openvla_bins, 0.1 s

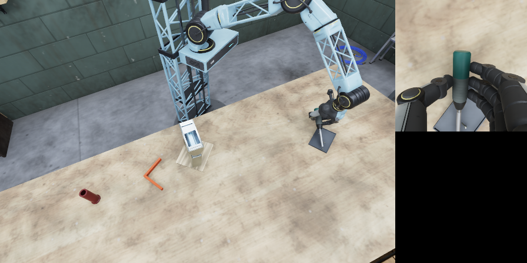R 676 -76 1070, 11 25 96, 99 1 -12, 25, tips 0 -26 175, 30 23 178, 0 23 178, -30 23 178. Base. Camera 970, -10 -56 -82

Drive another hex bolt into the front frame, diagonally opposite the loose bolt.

123 130 128 126 123 120 18 128 128 128 128 128 128 128 128 128 128 128 128 128 128 128
